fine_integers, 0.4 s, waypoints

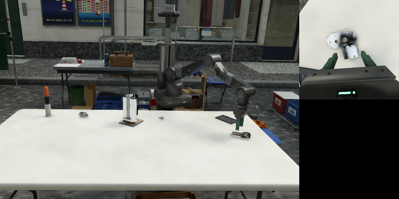R 780 194 826, 4 -1 -100, 66 -75 3, 75. Base. Camera 2185 -789 1518, -92 25 -31, 25 97 2
78028,19352,82600,29181,11003,504,7525,0,0,0

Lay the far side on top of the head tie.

77977,19228,82788,30965,4384,572,7525,17,22,-1
